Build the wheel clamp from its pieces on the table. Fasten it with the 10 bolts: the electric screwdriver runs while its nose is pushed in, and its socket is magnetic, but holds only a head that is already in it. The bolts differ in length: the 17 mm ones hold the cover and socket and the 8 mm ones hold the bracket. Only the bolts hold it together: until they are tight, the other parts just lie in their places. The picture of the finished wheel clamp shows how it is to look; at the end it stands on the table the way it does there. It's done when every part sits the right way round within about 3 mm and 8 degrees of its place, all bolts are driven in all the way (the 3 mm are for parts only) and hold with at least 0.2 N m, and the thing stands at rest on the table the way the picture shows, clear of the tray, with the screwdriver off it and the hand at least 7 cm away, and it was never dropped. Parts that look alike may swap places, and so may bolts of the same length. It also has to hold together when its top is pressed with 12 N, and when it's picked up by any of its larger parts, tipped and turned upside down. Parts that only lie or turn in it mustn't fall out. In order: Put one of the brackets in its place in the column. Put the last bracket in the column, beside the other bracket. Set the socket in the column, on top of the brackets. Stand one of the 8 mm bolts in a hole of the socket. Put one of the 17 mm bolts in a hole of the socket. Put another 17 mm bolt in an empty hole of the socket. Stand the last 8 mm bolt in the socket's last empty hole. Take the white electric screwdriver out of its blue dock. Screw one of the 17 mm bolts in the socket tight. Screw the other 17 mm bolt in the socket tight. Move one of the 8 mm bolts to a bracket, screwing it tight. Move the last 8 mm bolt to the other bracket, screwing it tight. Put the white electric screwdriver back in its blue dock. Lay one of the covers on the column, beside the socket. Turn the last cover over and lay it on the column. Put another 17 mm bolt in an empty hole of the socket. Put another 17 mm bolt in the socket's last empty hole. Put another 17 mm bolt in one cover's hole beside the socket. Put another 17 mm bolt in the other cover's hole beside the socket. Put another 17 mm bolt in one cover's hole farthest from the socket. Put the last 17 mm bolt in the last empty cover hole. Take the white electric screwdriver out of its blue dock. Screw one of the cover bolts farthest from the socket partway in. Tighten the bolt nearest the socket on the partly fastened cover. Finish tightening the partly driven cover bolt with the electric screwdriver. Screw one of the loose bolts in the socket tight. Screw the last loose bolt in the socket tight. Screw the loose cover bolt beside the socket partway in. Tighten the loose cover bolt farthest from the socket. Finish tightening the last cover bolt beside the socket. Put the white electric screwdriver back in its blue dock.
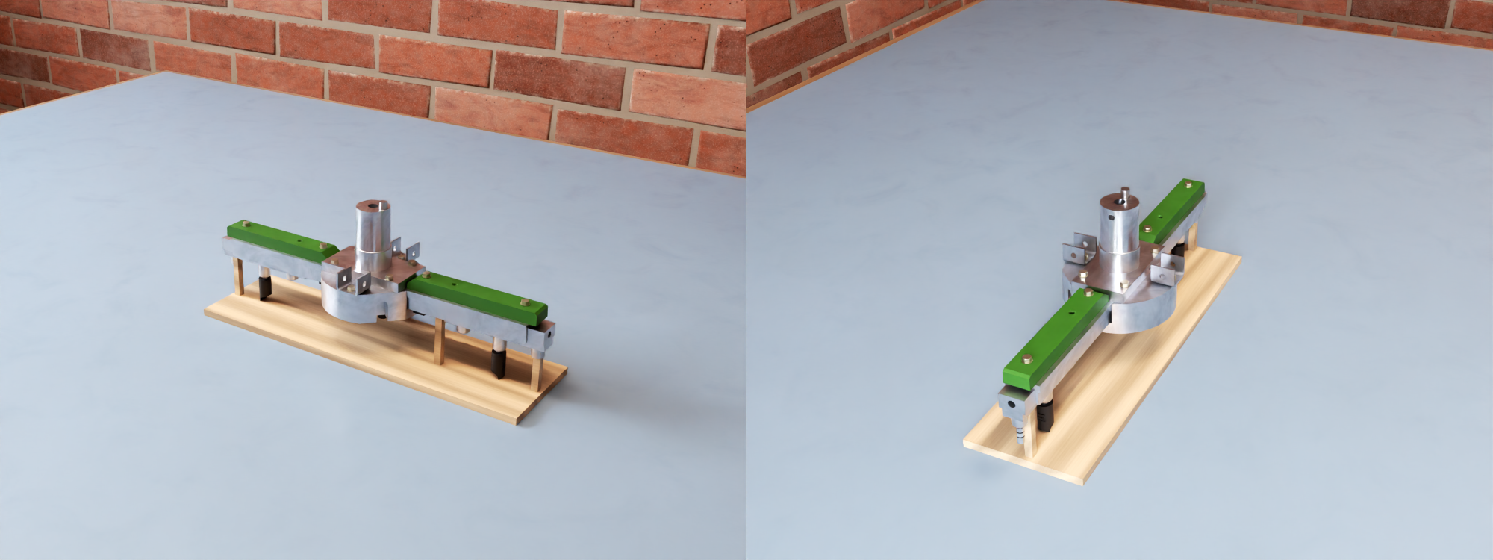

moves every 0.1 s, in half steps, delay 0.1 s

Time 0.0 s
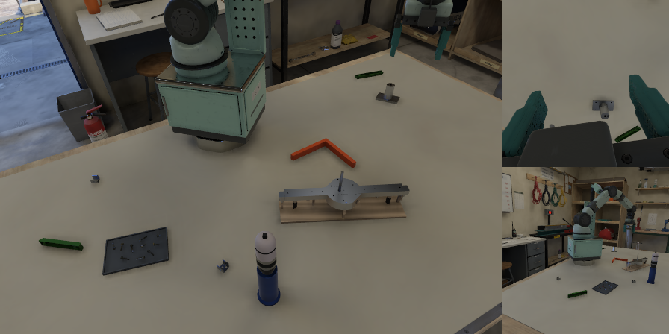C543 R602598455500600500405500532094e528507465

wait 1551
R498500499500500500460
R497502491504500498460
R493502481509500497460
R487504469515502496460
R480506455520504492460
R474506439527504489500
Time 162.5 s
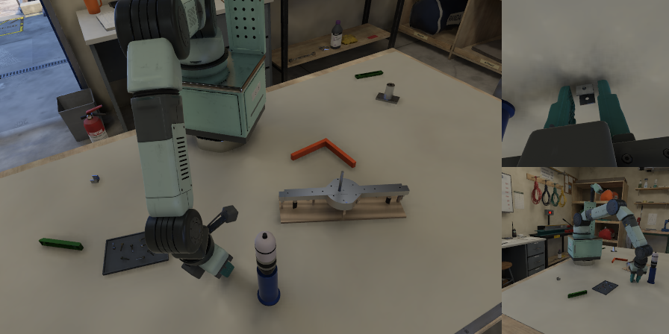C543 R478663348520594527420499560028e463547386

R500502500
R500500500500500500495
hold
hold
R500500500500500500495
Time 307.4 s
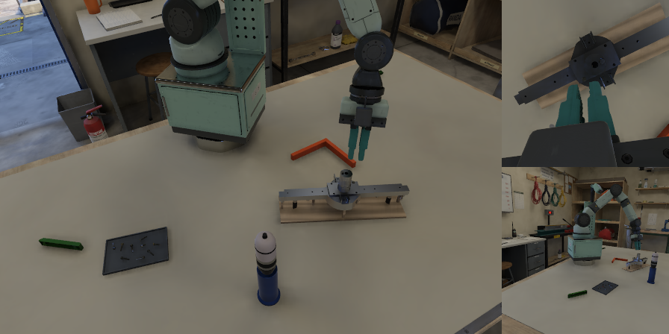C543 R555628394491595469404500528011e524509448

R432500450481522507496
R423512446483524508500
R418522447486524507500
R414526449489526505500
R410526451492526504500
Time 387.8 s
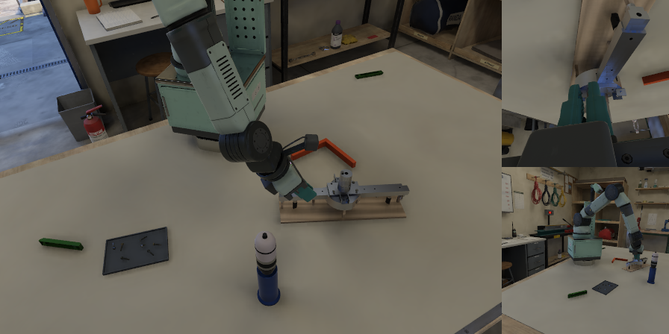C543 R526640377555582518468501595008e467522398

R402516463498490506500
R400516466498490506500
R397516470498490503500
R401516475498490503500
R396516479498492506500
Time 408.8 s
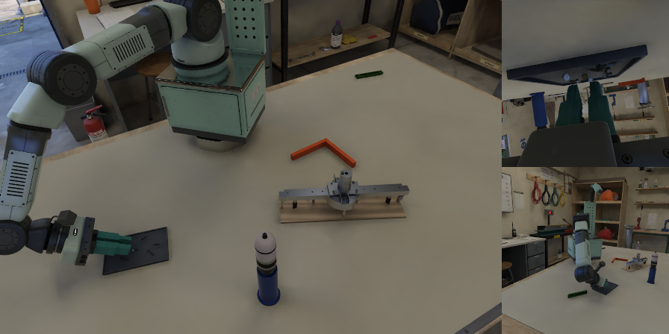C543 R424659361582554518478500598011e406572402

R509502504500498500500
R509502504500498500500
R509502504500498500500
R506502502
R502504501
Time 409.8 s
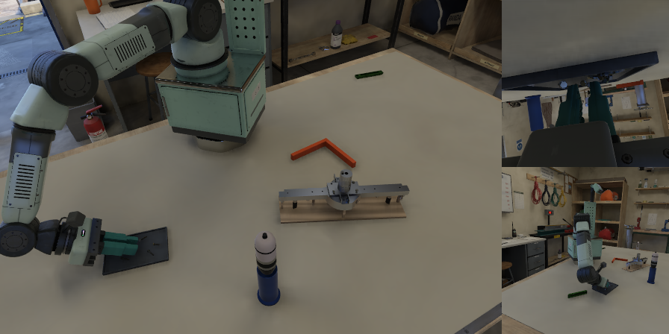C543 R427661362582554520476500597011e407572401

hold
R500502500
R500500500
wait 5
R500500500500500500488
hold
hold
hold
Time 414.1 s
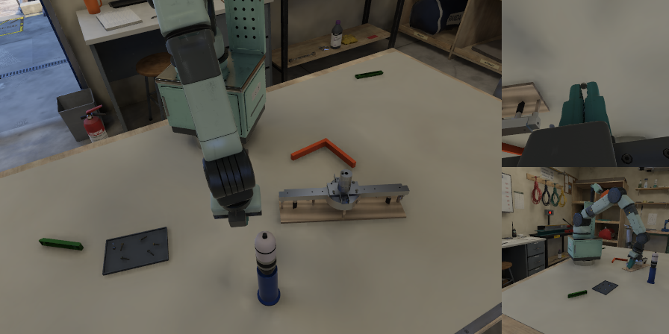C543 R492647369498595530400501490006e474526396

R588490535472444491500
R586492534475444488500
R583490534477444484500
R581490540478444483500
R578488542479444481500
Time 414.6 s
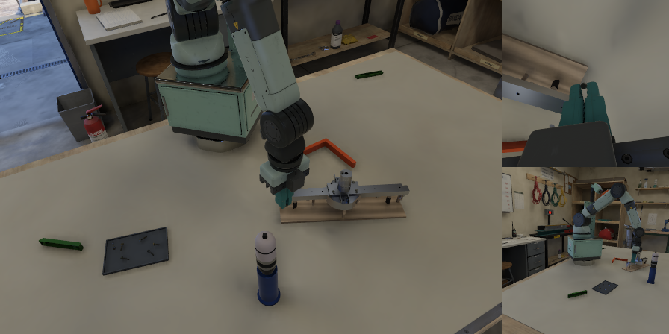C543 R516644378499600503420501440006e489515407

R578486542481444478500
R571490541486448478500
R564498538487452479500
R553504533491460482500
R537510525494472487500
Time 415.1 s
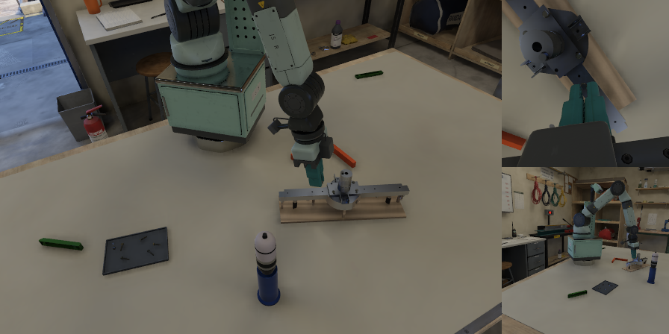C543 R536642390520598492460500408006e495511413

R522514517498482492500
R512516508498490496500
R504514501
R502510501
R500506500
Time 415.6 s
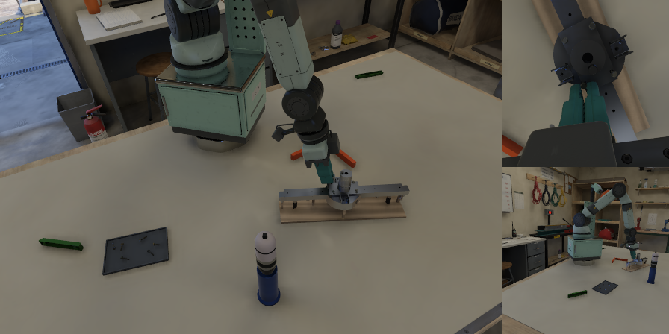C543 R542645394528596492475500403006e497514412

R498502499
hold
hold
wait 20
R498502499
hold
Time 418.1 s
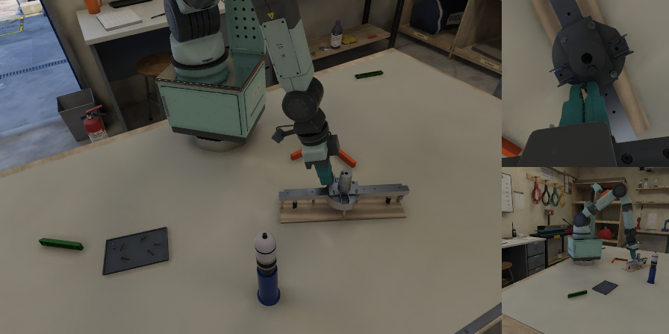C543 R542646394528596492475500403006e498514412

R498502499
hold
R499502502
hold
R500502500
R500504500
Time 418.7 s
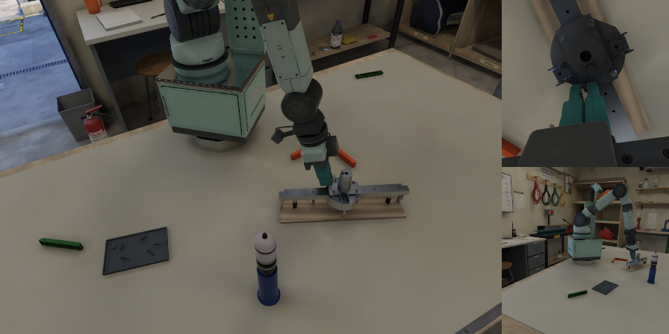C543 R541647394528596492475500403006e498515412

hold
R500504500
R500502500
hold
hold
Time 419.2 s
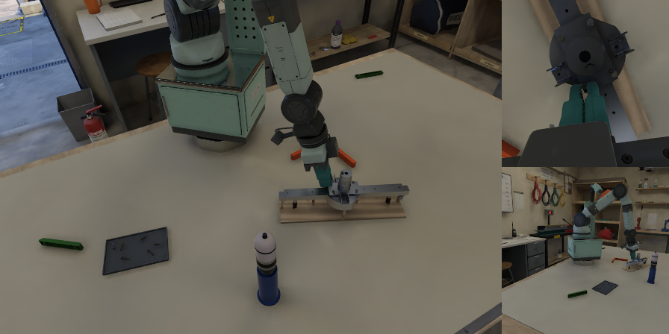C543 R541647394528596492475500403006e499515411

hold
hold
hold
hold
hold
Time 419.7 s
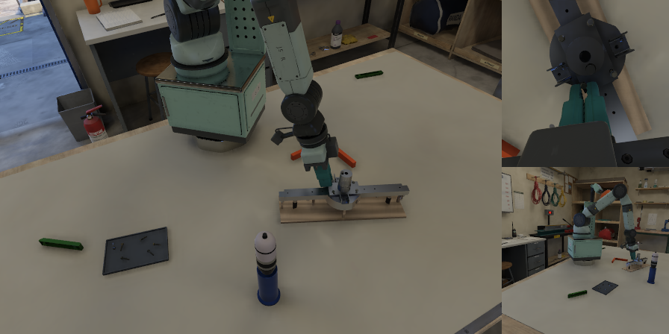C543 R541647394528596492475500403006e498515411

hold
hold
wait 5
R500500500500500500515
R500500500500500500505
hold
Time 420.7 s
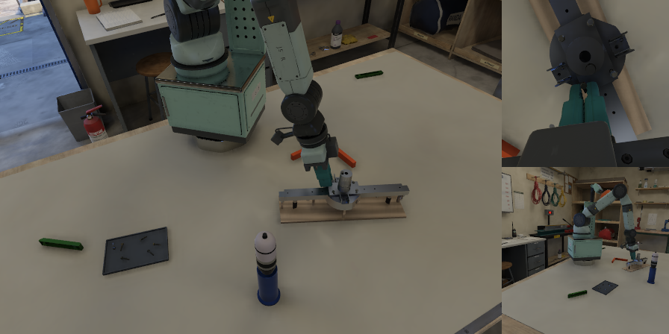C543 R541647394528596492475500403006e498515411

hold
hold
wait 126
R500496500
R498490499
R493480496499504497500
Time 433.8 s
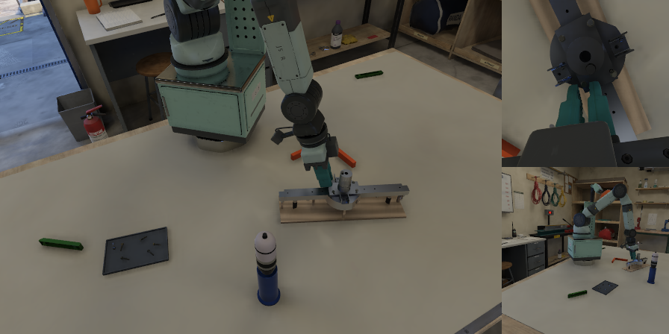C543 R541647394528596492475500403011e498515411

R489472488497512493540
R483466474496520488540
R478462461494528484540
R472458448491540482526
R469456438490548483500
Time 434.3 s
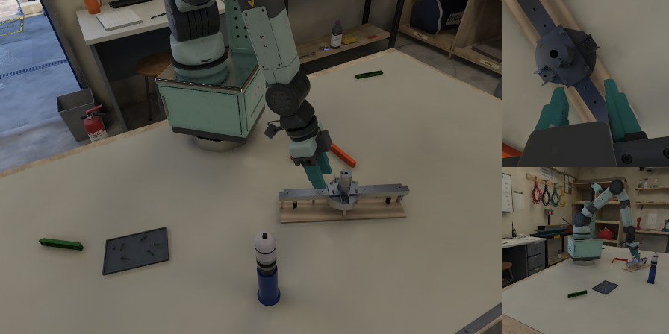C543 R537638387535592483458499409049e492509413

R465454431490554486500
R461456426492556490500
R455454419494560494500
R453452420497560498500
R451452422500560500500
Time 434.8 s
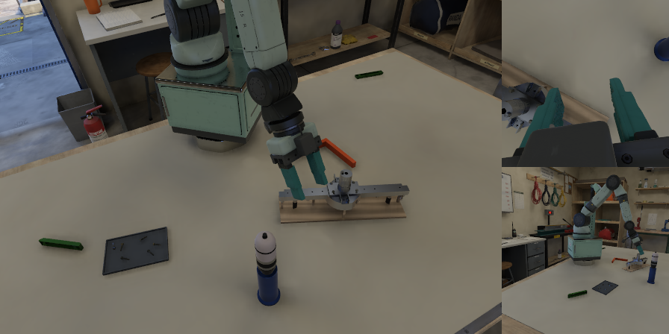C543 R526626367528587459417500444054e491502421

R449454422502560501500
R449456425506556502500
R454458428513554502500
R457464435523550501500
R461470443532544500500
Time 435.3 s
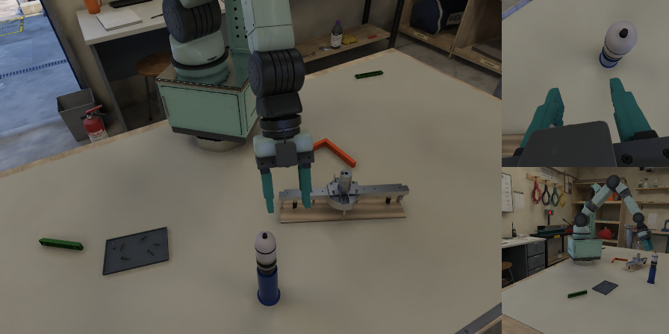C543 R513614346504590457400501495054e498501427

R464478449537538498500
R469484457541532496500
R475494469538526494500
R481504478532520492500
R487514487522512493500
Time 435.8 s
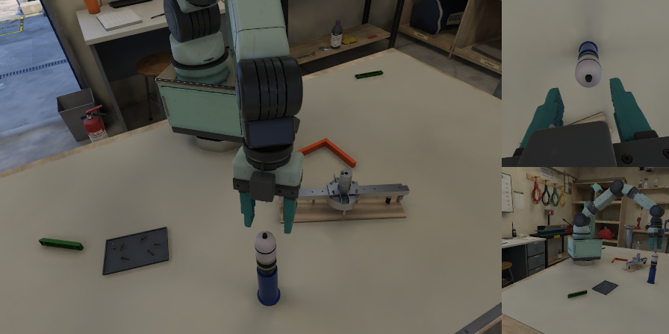C543 R505609334498600491404500527054e495512413

R491518492512508496500
R498516496506504499500
R501514498
hold
hold
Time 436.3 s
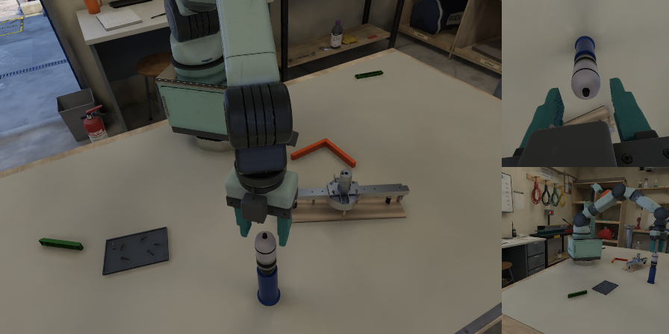C543 R503613333500600499405500532054e493519406

R500500500
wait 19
R500502500
R502508501
R502516501
R500528500
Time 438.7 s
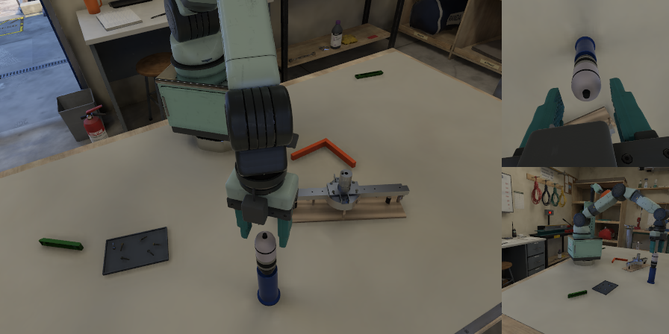C543 R504614333500600499405500531054e493519405

R498540499
R500552500
R500554500
R500546500
R502532501
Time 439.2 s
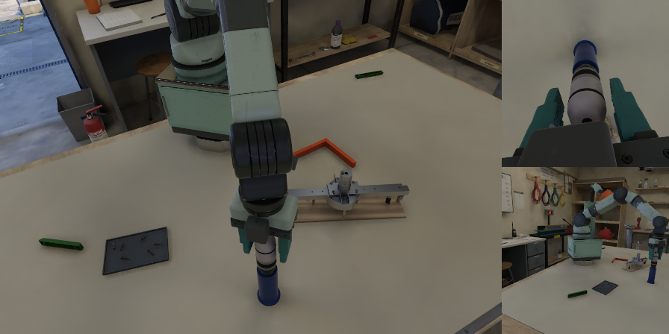C543 R503626333500600499405500531054e494525402

R502522501
R500510500
hold
hold
R500500500500500500460
R500500500500500500460
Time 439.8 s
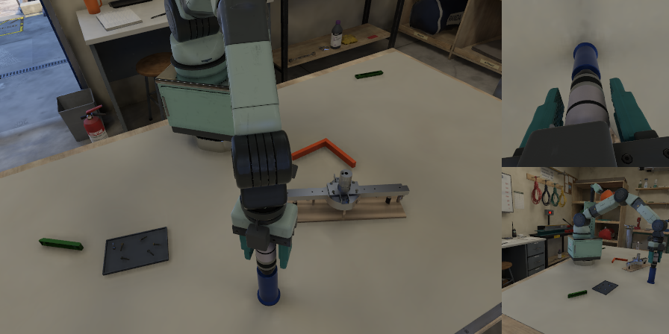C543 R504630333500600499405500531054e494527401

R500500500500500500460
R500500500500500500460
R500500500500500500462
hold
hold
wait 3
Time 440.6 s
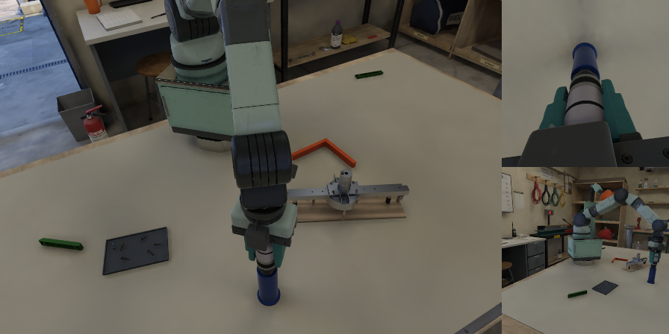C543 R503630333499600499405500531036e494527401

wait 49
R503494499
R500486500
R502464501
R500442500
R500426500
R498420499
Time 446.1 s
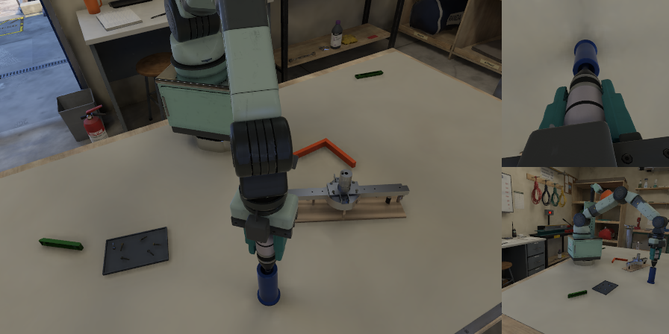C543 R504623333500600499405500531036e494523403

R498422499
R498432499
R502454501
R507472504
R517484514500496500500
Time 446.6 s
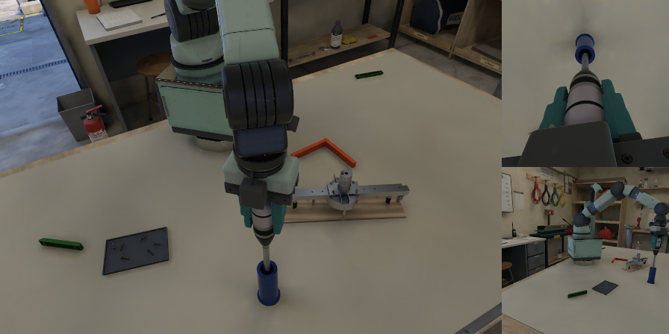C543 R504605333500600499405500531036e492515408

R528488523500494500500
R544488535500494500500
R556490545500492500500
R569494558500488500500
R575500565502488501500
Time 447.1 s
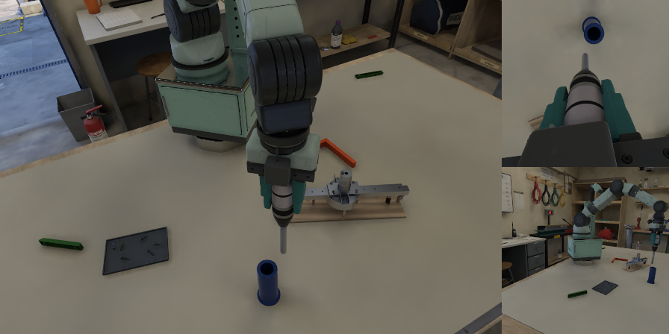C543 R513602341500600499404500526036e495511414

R580502571503488499500
R576504570501488498500
R571504570500488500500
R570506571500488500500
R570504571500486500500
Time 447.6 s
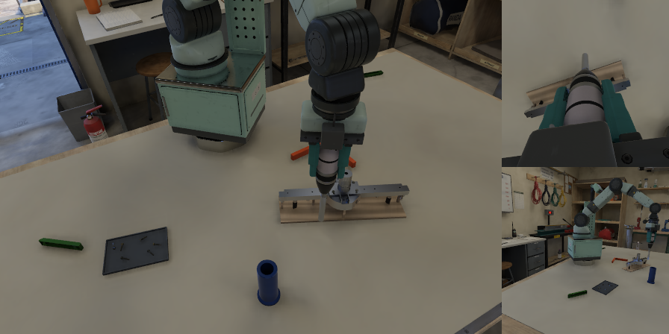C543 R534603360500600500401500515036e503505425

R572504572500486500500
R566504563500488500500
R561504560501490498500
R547504548501492498500
R536506536500494500500
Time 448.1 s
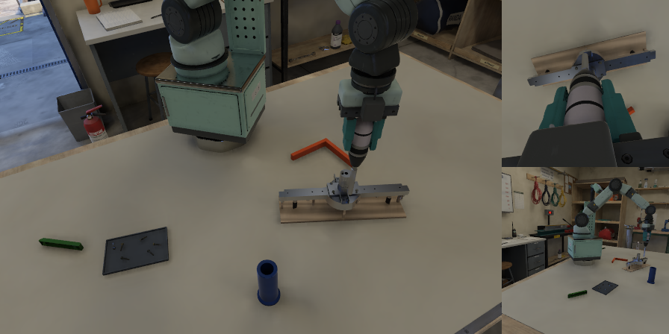C543 R552605379500600500400500503036e510504434

R522506522500496500500
R511504509
R504500505
Re507502507
R500498500
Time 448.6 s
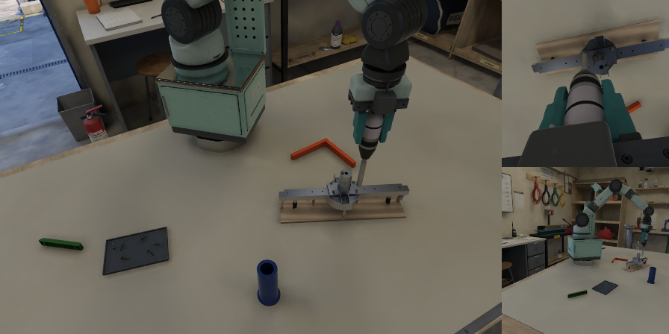C543 R557607384500600500400500500036e512504436

hold
hold
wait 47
R500500500
R501506503
R499508504
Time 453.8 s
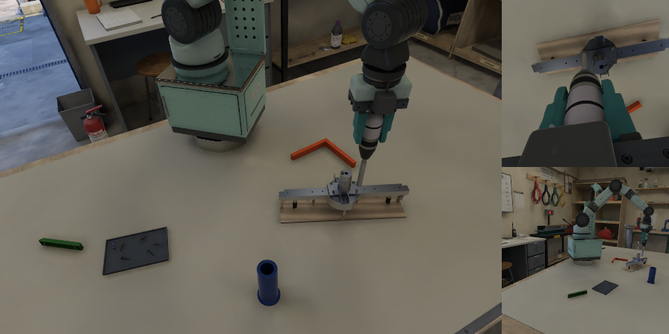C543 R557607384501600500400501500036e513504437

R499508504
R499508504
R501508503
R500508500
R500506500
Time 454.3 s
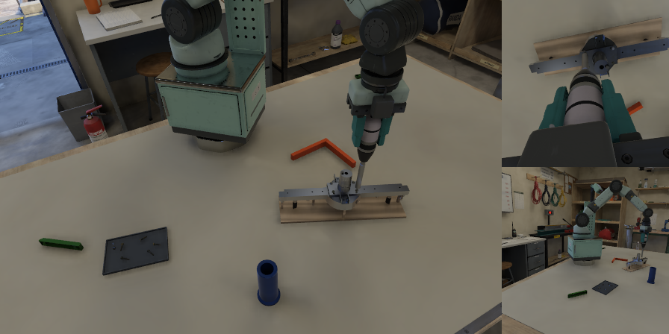C543 R557610385500600500400500500036e514505437

R500504500
R500502500
hold
R500500500
R500502500
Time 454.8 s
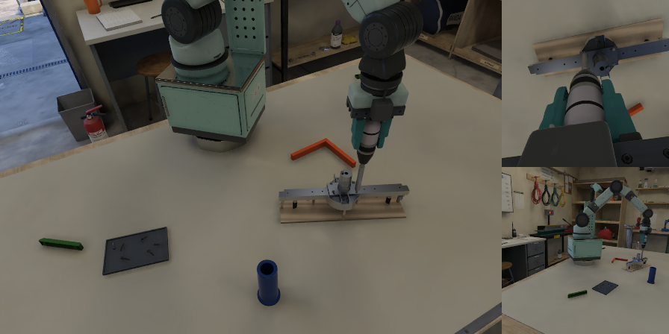C543 R557611385500600500400500500036e514505436

hold
R500498500
hold
hold
hold
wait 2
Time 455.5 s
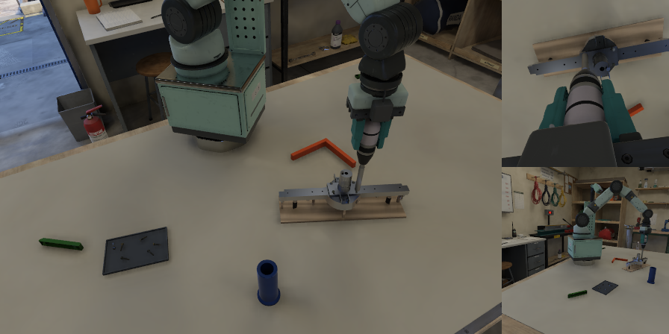C543 R557612385500600500400500500036e514506436

hold
hold
hold
hold
hold
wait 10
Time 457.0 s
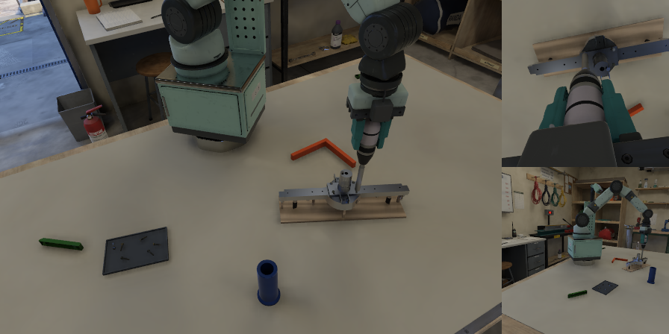C543 R557612385500600500400500500036e514506436

hold
hold
hold
hold
hold
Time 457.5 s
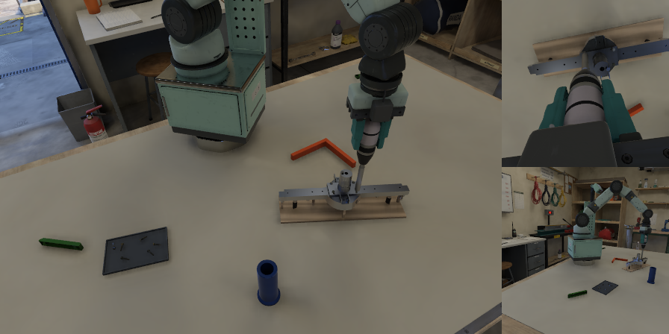C543 R557612385500600500400500500036e514506436

hold
R500500500
R498504499
R498508499
hold
R500508500
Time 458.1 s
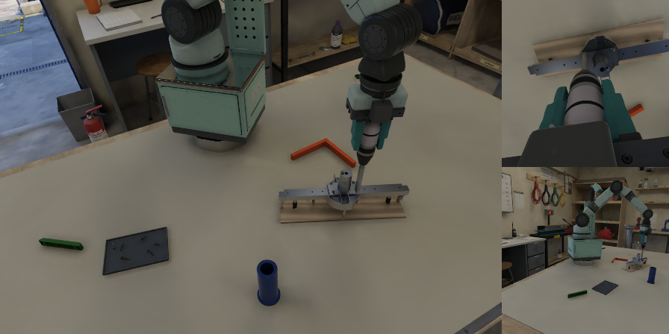C543 R557612385501600500400501500036e514506436

hold
hold
R499506502
R499508502
hold
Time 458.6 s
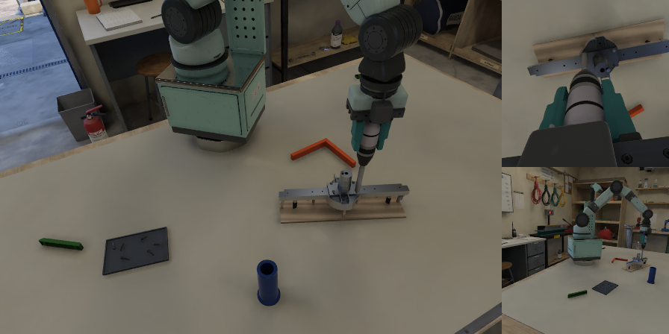C543 R557613385500600500400500500036e514506436

R500506500
R500508500
hold
hold
hold
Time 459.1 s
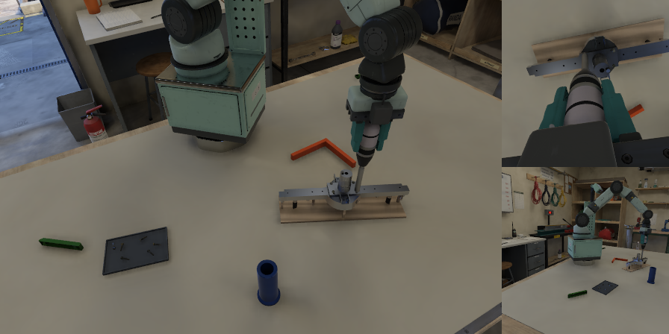C543 R557613385500600500400500500036e515506436

R500508500
hold
R500508500
hold
R499508502
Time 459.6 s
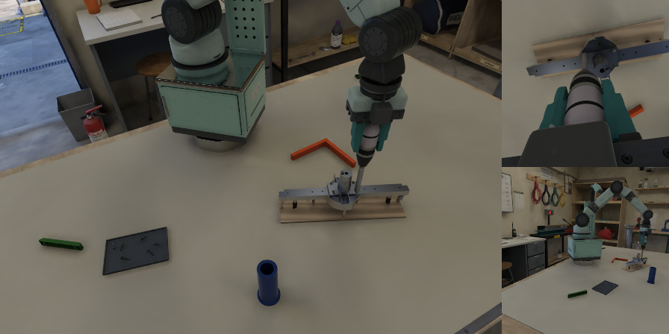C543 R557613385500600500400500500036e515506435

hold
R500508500
R500508500
hold
hold
